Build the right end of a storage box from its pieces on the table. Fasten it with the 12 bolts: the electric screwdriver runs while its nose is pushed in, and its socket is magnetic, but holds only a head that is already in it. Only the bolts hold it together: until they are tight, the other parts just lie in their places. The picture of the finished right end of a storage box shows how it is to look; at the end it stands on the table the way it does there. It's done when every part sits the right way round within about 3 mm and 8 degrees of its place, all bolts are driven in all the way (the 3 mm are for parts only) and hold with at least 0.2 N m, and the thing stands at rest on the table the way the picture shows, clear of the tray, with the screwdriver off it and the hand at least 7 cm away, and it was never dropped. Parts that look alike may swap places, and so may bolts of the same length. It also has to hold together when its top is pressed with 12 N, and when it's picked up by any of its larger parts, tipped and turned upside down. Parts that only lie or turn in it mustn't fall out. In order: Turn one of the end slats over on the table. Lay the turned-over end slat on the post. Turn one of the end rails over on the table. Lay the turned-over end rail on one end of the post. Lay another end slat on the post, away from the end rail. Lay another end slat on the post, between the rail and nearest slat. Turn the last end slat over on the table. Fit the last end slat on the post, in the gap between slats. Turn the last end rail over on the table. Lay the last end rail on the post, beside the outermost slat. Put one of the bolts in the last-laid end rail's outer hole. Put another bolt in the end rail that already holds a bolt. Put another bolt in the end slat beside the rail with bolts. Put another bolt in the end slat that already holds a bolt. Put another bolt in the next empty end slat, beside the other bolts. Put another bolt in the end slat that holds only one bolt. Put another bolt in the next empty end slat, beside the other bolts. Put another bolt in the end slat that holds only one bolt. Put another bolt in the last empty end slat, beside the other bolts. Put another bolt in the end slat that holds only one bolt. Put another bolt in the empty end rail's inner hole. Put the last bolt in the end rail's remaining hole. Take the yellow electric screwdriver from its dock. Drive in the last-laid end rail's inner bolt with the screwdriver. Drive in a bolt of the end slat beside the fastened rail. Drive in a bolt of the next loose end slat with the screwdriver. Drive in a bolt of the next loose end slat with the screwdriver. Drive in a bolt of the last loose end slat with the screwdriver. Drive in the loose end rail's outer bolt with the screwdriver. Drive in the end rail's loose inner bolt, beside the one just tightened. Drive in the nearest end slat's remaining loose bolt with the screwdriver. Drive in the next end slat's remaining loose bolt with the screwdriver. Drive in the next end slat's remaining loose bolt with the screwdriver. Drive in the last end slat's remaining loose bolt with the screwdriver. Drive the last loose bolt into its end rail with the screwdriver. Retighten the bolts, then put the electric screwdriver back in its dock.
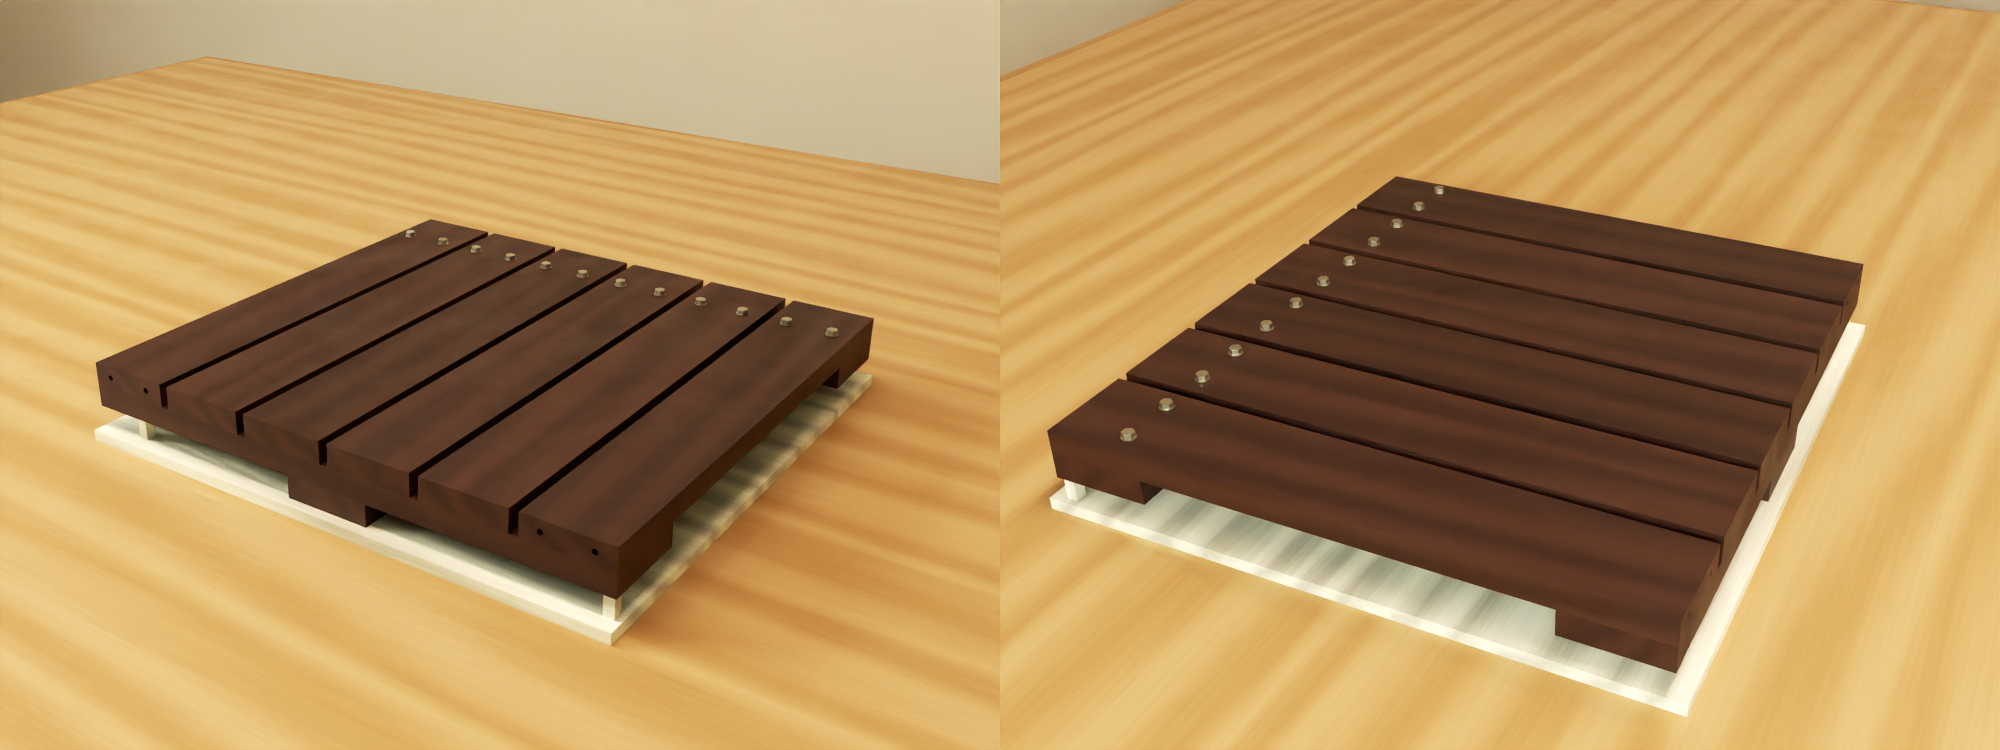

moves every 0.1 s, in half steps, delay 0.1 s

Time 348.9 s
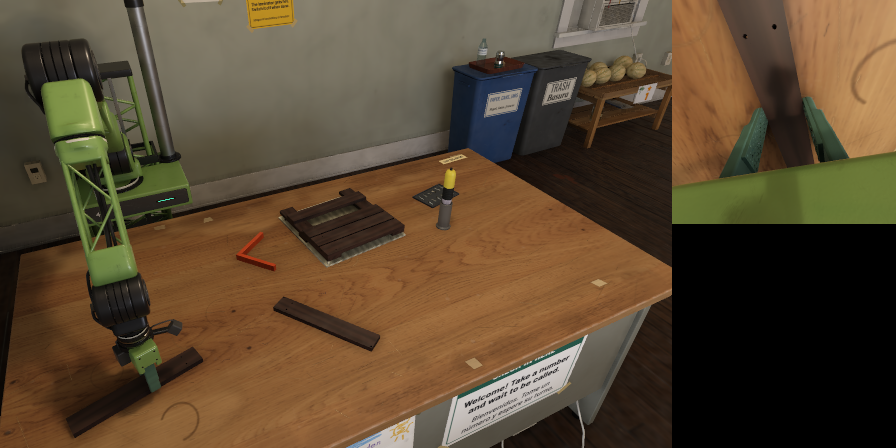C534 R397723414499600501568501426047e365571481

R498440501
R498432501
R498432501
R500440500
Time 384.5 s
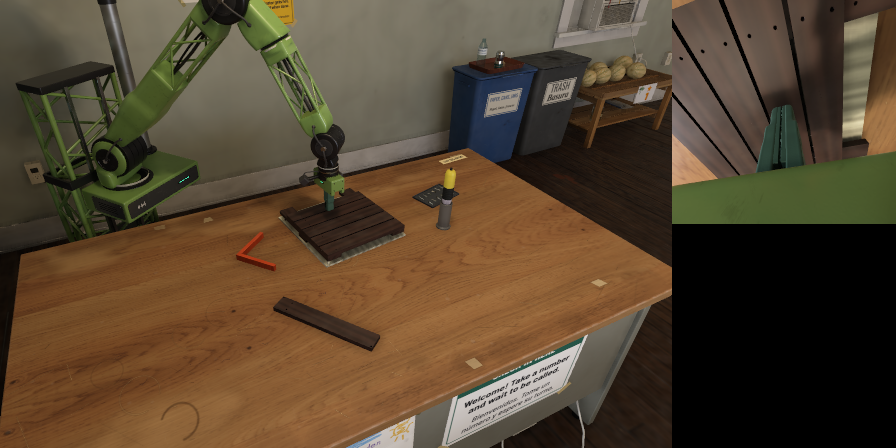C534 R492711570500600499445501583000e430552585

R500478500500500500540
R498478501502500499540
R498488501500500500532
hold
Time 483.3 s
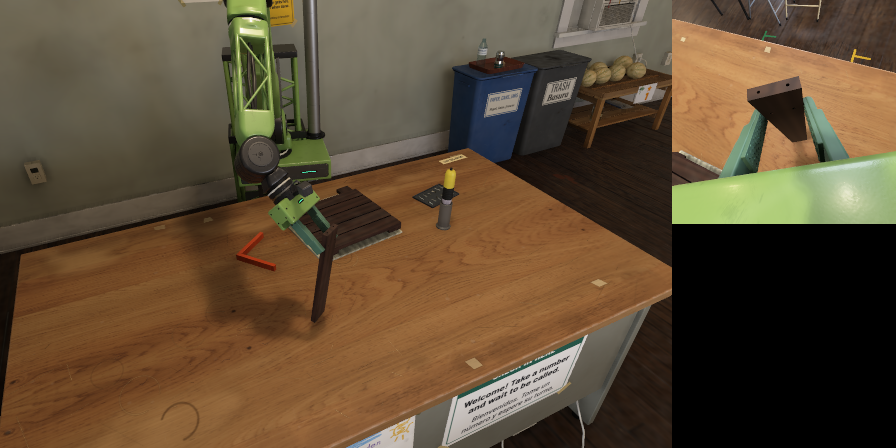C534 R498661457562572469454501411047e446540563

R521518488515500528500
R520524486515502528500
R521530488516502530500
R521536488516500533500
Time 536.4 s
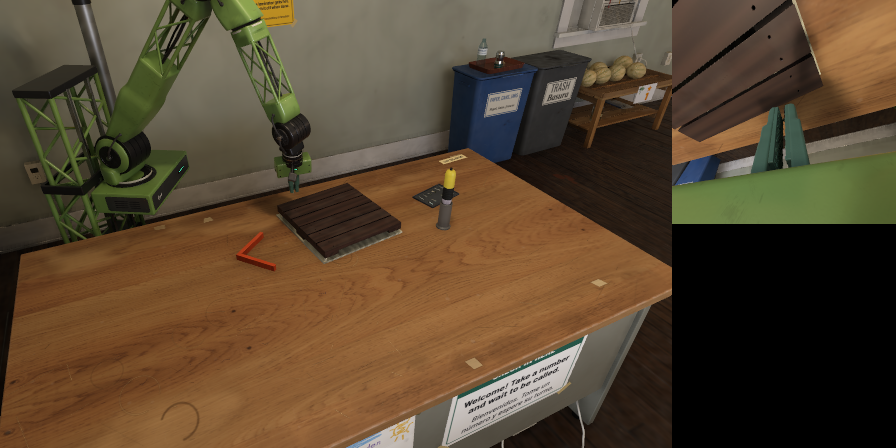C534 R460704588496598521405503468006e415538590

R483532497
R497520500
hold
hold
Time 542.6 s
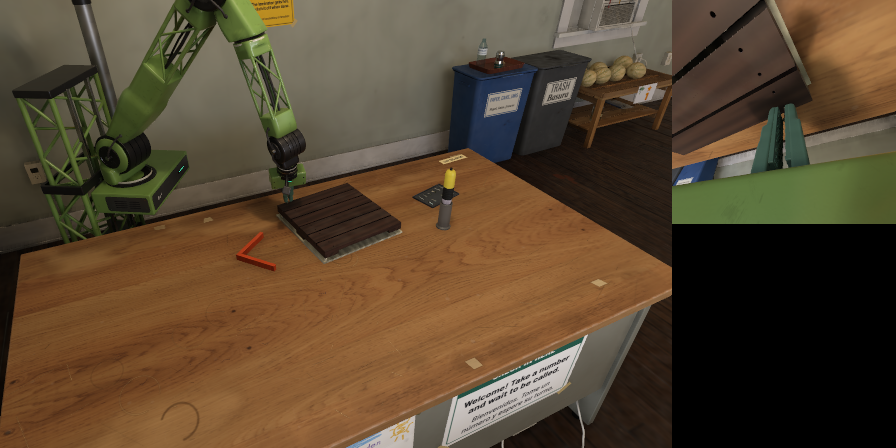C534 R457712587494597525405502469006e420543584

R500506497
R499506498
R500504500
R500504500
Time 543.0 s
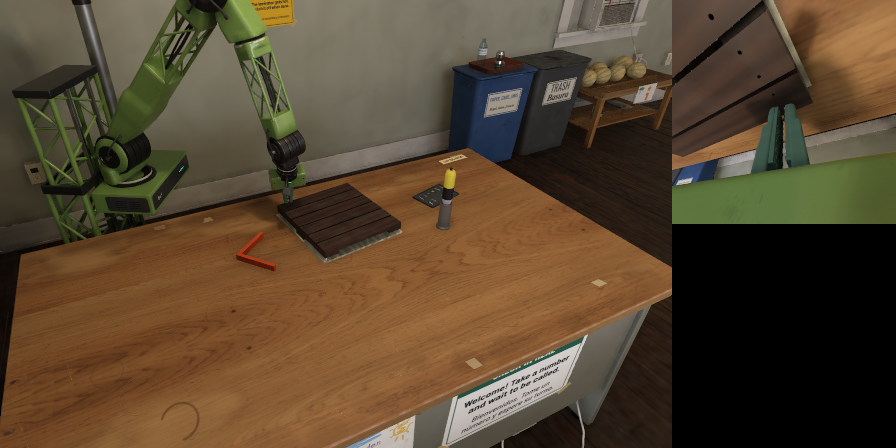C534 R457713587494597525405503469006e420544584

hold
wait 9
R500502500
hold
R498504501
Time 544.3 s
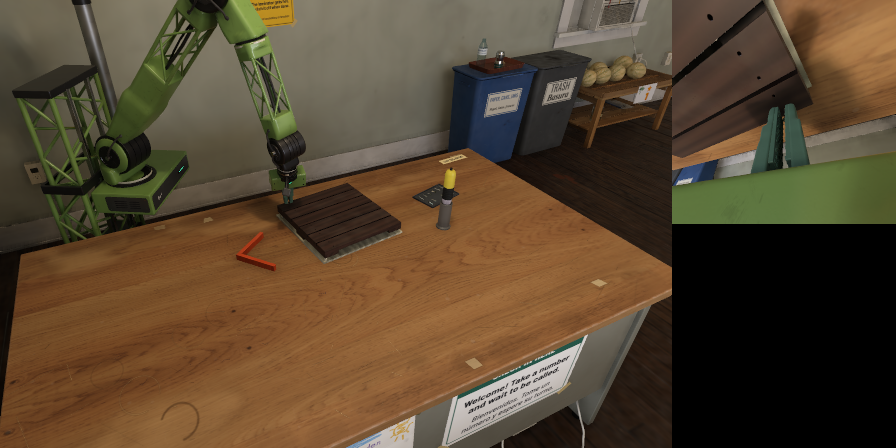C534 R457713587494597525405502469006e421544584

R500504500
R500506500
hold
R500504500
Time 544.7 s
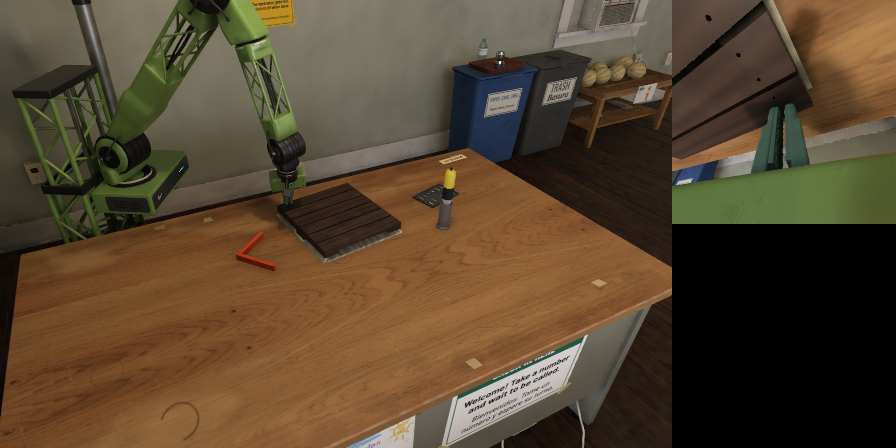C534 R457714587494597525405502469006e422545583

R500506500
R500506500
R500504500
hold
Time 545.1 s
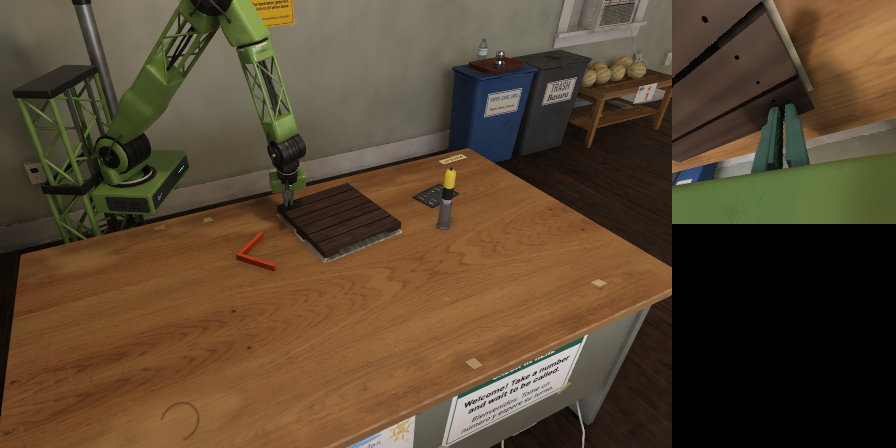C534 R457715587494597525405502469006e423546583

R500504500
R498506501
R500500500
hold
hold
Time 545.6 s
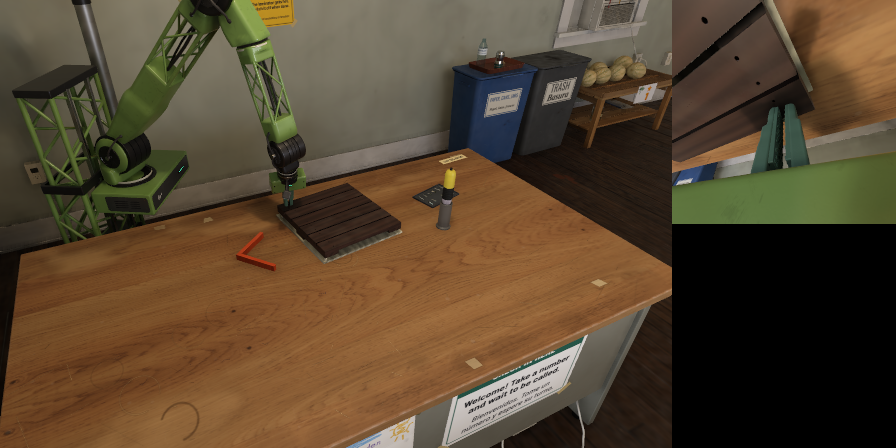C534 R457715587494597526405502469006e423546583

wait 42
R500500500500500500514
R498500501500500500507
hold
hold
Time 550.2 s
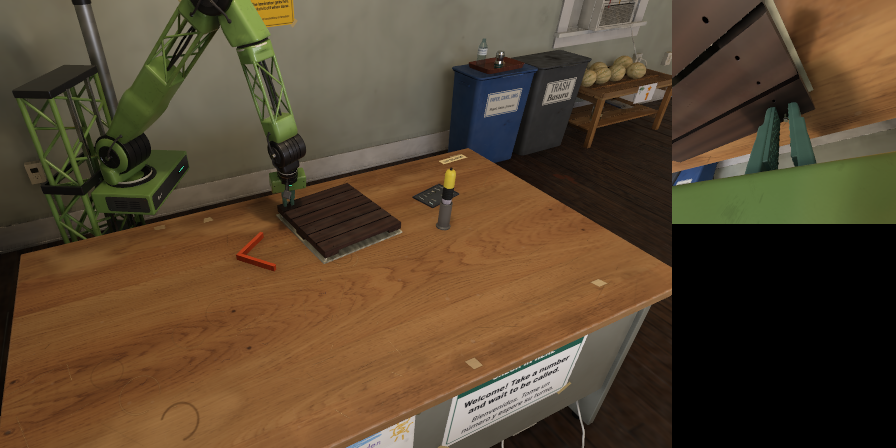C534 R457715587494597525405502469013e423546583

hold
R502484499
R506462501
R527456508493498497500
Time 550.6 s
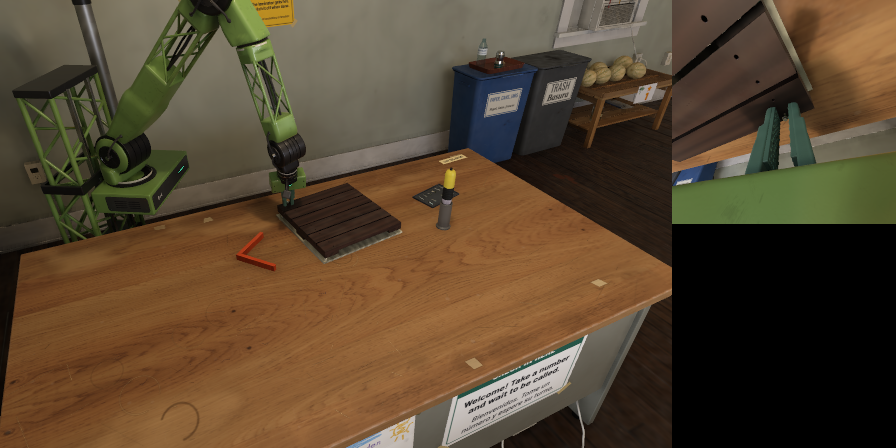C534 R457714587494597525405502469013e422545583

R557468511484496494500
R580486517478492493500
R593500517474492491500
R599510518472492488500
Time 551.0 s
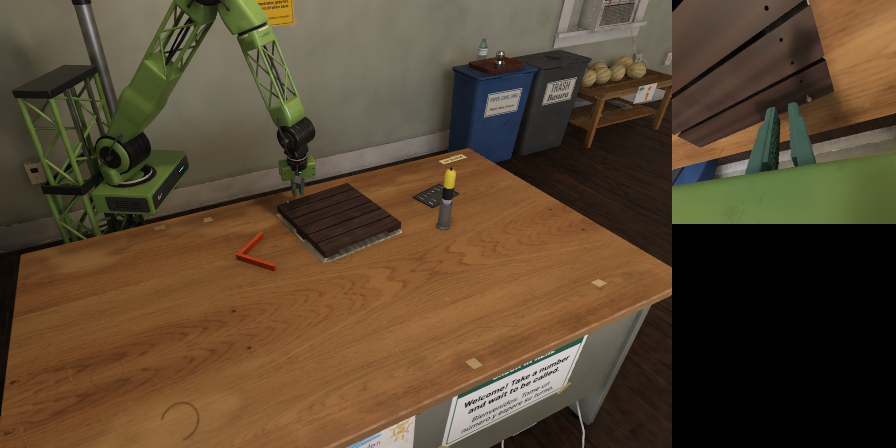C534 R468707589497599515406502465013e420541592

R598510517472492488500
R596512515472492488500
R598514514472492488500
R596512515474490487500
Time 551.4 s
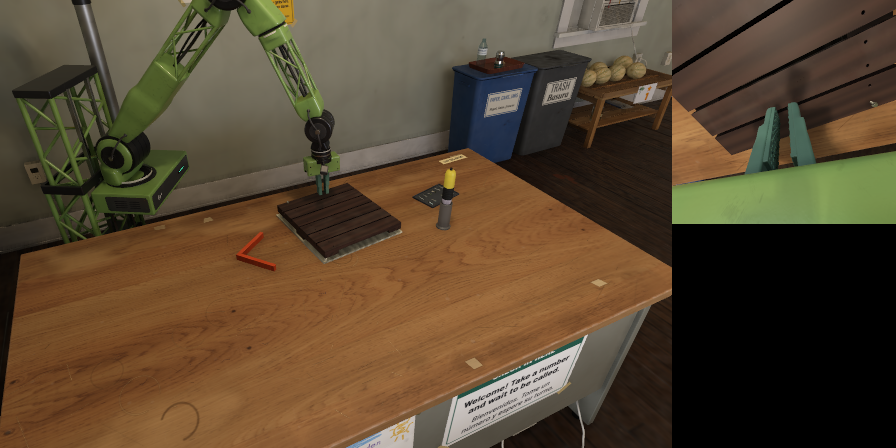C534 R489709593504600495409502459013e428547603

R594514515472490485500
R595512516472492485500
R600510517472492485500
R604506515474492484500
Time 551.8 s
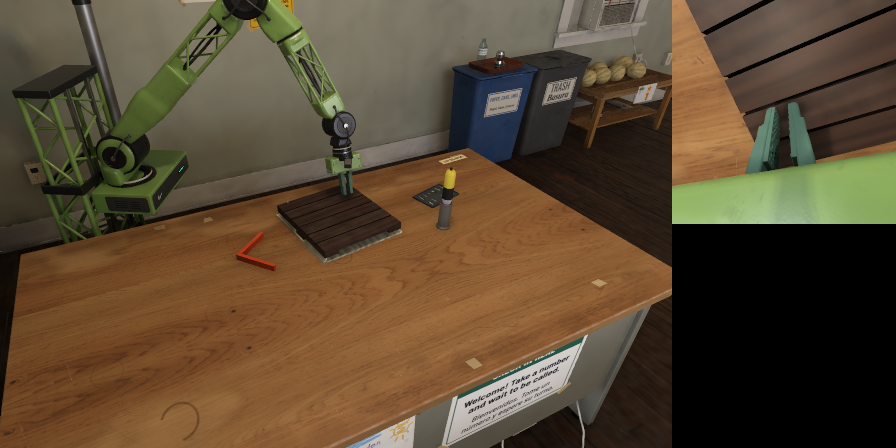C534 R510711596514596476412501453013e437555614

R602506516474490484500
R600504517473490482500
R603506520473492482500
R603508520473492482500
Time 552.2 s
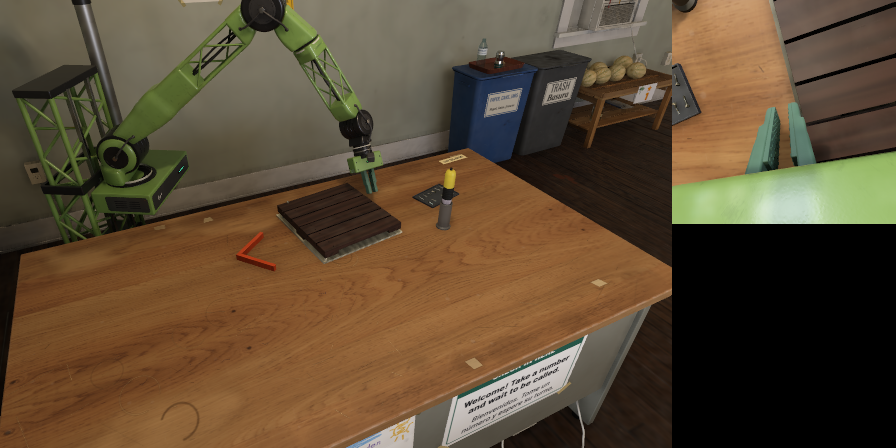C534 R533712600527587459416501446013e446565623

R604508522473490482500
R601506522473490482500
R599504523473490480500
R601504522473492480500
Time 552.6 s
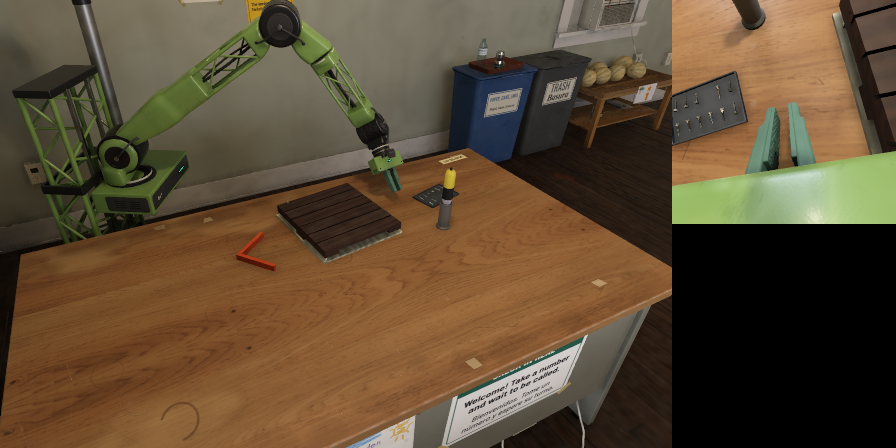C534 R555714605540574446419500441013e456579632

R603504520475492481500
R603506520476490480500
R600506520475490478500
R593508520476490480500
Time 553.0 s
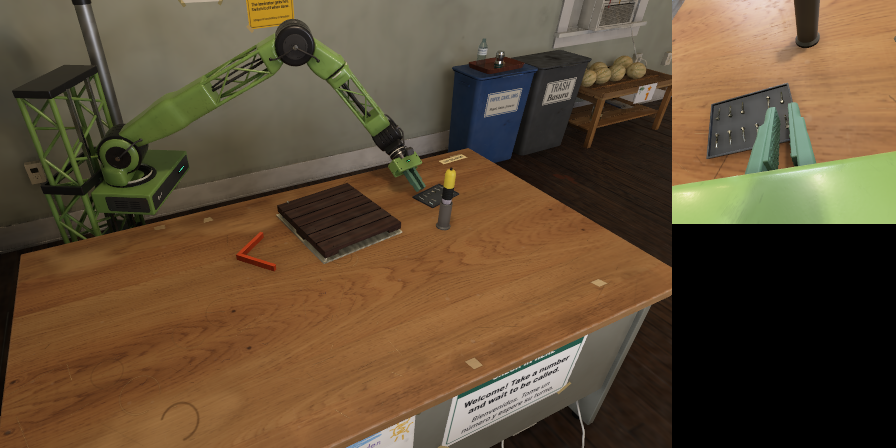C534 R578714610553557437423500436013e465595639

R584514519480492482500
R559518510485494486500
R527530503
R506526498
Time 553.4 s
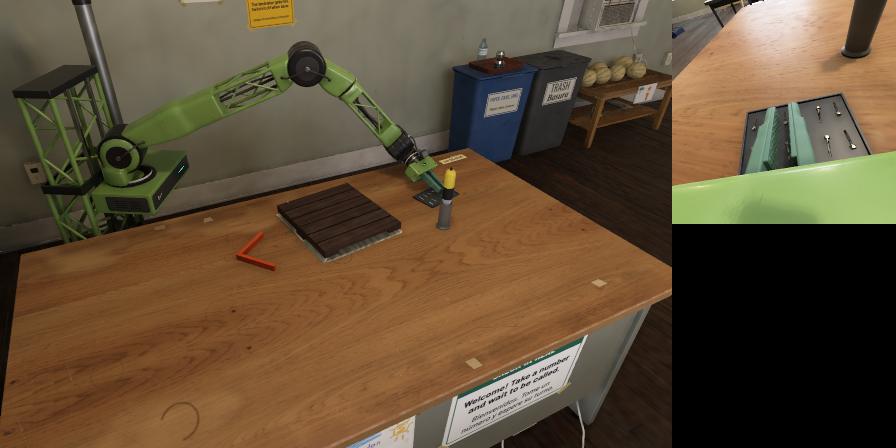C534 R595717614562541433427500432013e472612643

R500518497
R499510498
hold
hold
